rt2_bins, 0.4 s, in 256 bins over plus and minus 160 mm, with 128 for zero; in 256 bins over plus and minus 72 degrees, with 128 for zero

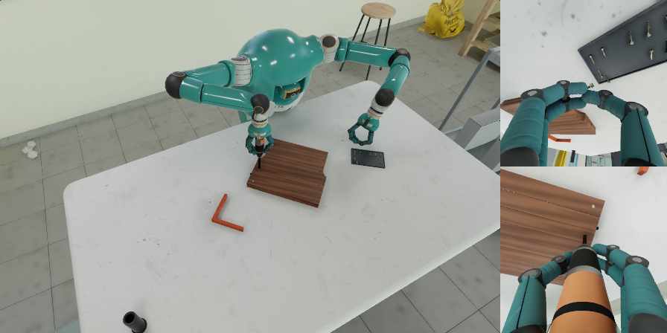R 399 -285 149, 2 1 -100, -49 -87 -2, 25, tips 0 -22 145, 12 21 146, -12 21 146. L 496 148 80, 1 -33 -94, 94 32 -10, 0, tips 0 6 129, 12 -3 130, -12 -3 130. Base. Camera 1151 -687 1065, -58 27 -77, 44 90 -1

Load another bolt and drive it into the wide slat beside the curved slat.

0 128 129 127 128 128 128 234 128 128 128 128 128 128 128 128 128 118 115 135 124 106 80 254 128 128 128 128 128 128 128 128 128 128 128 128
